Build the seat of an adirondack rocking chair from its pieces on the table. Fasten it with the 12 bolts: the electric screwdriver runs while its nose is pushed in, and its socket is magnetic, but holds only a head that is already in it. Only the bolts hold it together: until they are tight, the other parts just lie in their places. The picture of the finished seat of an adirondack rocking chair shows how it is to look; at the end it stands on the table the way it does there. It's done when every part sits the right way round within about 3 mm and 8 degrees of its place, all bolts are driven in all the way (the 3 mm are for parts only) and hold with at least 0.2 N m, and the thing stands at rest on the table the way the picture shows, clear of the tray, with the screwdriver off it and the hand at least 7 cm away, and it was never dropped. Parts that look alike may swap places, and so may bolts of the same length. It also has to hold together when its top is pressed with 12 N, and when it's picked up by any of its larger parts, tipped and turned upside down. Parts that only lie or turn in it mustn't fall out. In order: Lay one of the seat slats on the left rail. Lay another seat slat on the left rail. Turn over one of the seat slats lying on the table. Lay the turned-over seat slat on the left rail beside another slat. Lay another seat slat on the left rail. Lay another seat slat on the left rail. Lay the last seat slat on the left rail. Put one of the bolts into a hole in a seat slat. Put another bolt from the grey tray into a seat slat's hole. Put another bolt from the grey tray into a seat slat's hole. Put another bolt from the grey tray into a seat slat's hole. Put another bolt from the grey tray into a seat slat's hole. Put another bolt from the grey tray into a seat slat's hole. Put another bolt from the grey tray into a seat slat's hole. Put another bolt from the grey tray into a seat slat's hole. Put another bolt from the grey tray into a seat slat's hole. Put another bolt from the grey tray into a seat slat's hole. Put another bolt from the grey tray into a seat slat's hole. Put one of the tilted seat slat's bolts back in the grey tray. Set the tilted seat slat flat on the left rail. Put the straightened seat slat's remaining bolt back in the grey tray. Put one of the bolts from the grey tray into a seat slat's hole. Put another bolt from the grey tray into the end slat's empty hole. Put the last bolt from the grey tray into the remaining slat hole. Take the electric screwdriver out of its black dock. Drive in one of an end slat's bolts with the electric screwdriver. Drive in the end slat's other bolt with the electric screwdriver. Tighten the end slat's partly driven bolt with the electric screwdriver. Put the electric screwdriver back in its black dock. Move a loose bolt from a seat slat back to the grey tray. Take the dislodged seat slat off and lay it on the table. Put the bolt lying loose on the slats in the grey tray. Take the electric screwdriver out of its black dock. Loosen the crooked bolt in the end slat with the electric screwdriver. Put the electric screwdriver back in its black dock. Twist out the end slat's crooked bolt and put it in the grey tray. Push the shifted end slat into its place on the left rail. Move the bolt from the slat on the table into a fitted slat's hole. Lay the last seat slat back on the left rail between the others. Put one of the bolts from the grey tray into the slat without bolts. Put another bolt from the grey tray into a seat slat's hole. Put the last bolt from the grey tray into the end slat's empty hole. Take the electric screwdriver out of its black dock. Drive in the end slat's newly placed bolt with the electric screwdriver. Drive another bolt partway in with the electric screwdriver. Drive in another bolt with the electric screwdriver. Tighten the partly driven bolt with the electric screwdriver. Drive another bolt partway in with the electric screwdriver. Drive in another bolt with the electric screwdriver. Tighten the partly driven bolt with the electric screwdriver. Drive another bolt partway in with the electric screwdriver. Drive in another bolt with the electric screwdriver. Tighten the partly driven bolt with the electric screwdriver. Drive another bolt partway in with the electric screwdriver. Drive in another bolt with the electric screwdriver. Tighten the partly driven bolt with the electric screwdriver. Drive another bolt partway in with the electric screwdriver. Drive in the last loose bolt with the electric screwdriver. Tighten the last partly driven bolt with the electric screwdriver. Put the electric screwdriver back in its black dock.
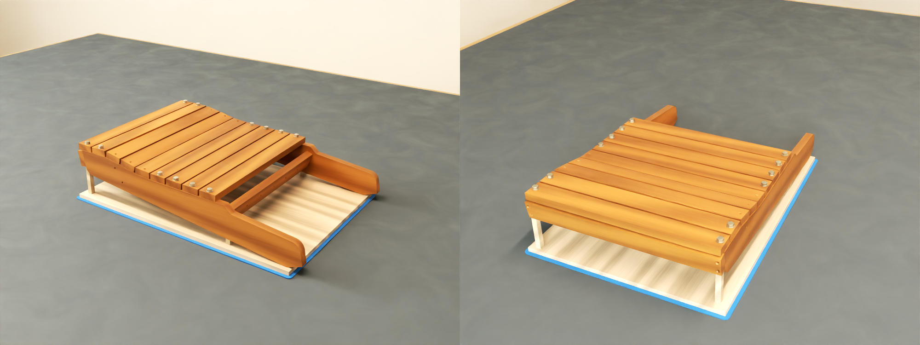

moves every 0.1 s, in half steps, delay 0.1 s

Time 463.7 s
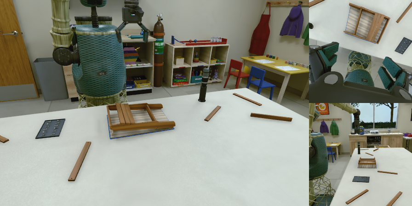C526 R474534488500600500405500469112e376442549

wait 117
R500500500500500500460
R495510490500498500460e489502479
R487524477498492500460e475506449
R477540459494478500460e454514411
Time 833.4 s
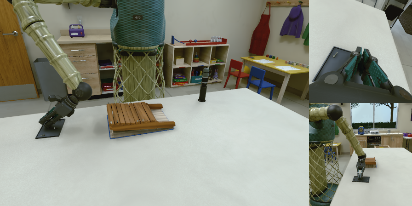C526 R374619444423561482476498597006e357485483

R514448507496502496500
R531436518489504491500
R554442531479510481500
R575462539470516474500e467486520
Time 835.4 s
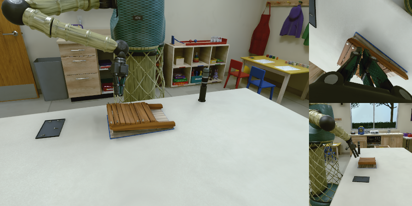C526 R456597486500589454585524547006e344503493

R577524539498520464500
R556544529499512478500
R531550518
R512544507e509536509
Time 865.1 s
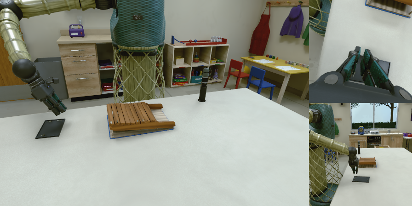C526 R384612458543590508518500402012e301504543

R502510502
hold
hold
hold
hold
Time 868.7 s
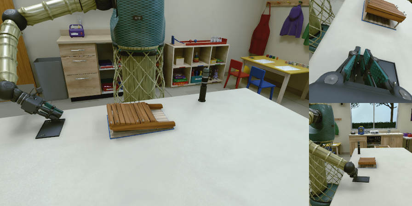C526 R380619458577562515519500402012e303516544

R502500496
R502500494
R502500494
R504500494
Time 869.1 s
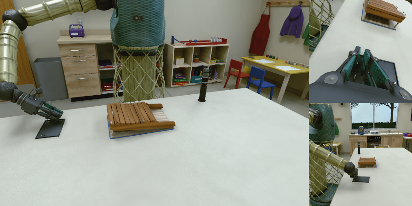C526 R381619457577562515519500402013e304516543

R504498494
R502498494
R502498494
hold
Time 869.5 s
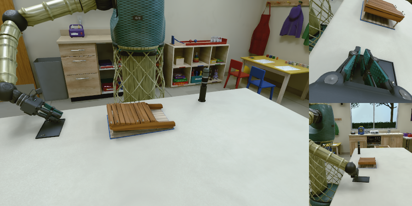C526 R381619455577562515519500402012e304517542

hold
R502494502
R502490502498498502500
R502492502495492510500
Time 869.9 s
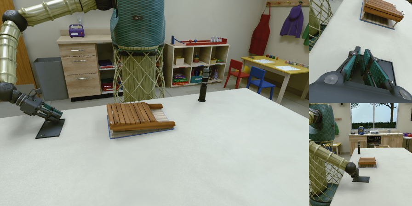C526 R381618455577562515519500402012e304517542

R506494504493484518500
R508494503491480523500e503488490
R508494505491480523500
R506494506491480523500
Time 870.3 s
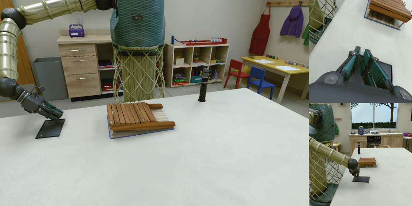C526 R382617455570569518527499404012e304514541

R506494506491478523500
R506494504492478525500
R508494503491480523500
R508494503489480523500
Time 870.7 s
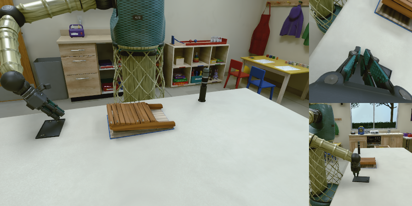C526 R383616457552582523544498410012e305511537

R506496504491482521500
R504496502495488512500
hold
R500498502500500502500
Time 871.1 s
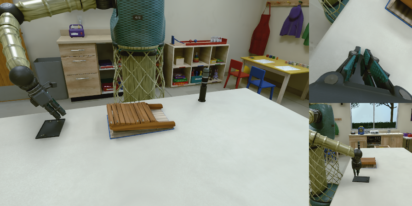C526 R384615457537590523554499416012e306508535

hold
hold
R502500500
hold
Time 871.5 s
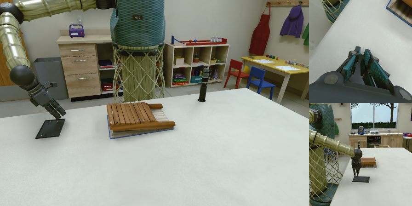C526 R384615457537590523554500416012e306508535

hold
hold
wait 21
R500500502502504494500
R498502502505512488500
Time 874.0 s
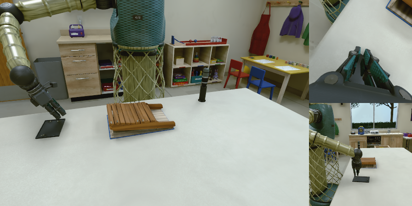C526 R384615457537590524554500416012e306508535

R498504502505516486500
R498502502505514486500
R496504500509508479500
R496506498512502473500
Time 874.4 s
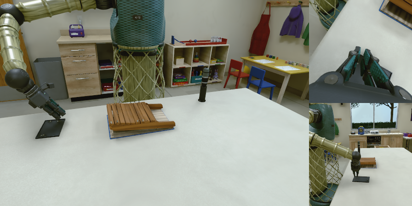C526 R383616457547585523546498411012e305509537

R496508496514500471500
R494508496514500471500
R494508496512500473500e516536493
R496508498513500477500
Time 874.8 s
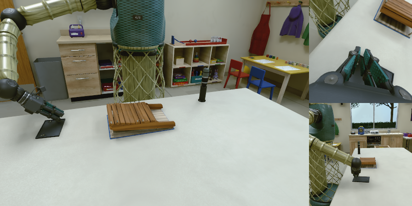C526 R382618457565569531545498411012e307515536

R498508500507500486500
R500506500
R502504502
R502504500
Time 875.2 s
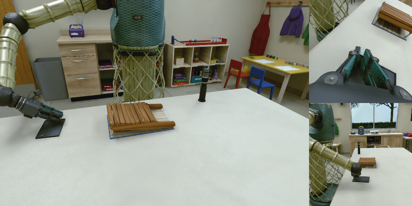C526 R381619456571561534545497411012e310520535

hold
hold
R502504500500500500487
hold
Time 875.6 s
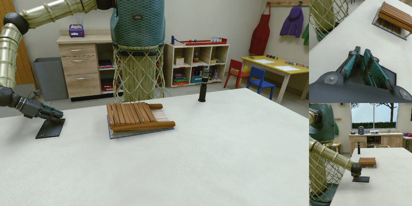C526 R381620456571561534545498411013e310520534

hold
R502502500500500502500
hold
hold
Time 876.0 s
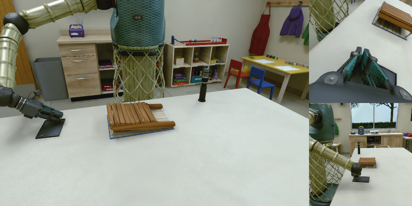C526 R381620456571561534545498411006e310520534

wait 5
R500490500
R502470500
R514448505494498500500
R535434516488496501500
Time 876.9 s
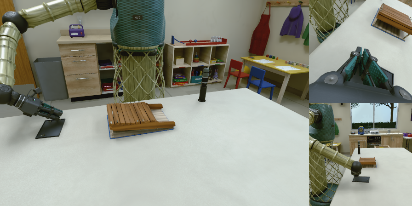C526 R381616456571562534545498411006e309518535

R560440526474492502500
R580458533460486502500e474476536
R592476536452482505500
R593486538450480507500
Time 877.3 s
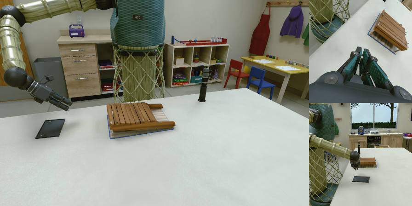C526 R395605462567570524552479417006e304511541

R595490540450478509500
R595490540451478511500
R595488538451476513500e504500494
R593488538453476515500
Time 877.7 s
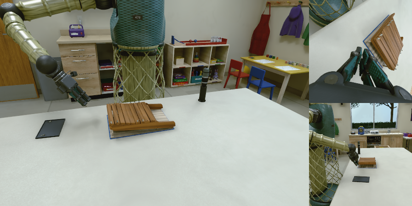C526 R413603469559580509565459436006e302508543

R595490538455474519500
R597490538457474521500e528524460
R597490538457472523500
R595490542459472525500
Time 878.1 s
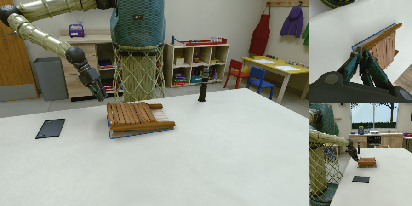C526 R436600478547588489582452470006e306511537

R595488538460472527500
R596488536462472528500e575556423
R596490536464472530500
R594488536466472534500
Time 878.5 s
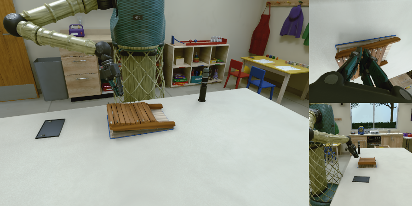C526 R454598486535590473593463498006e318521523

R592492536468474536500e628552404
R590498536470476536500e635564419
R578518531478480529500
R560542524487488519500e596554466
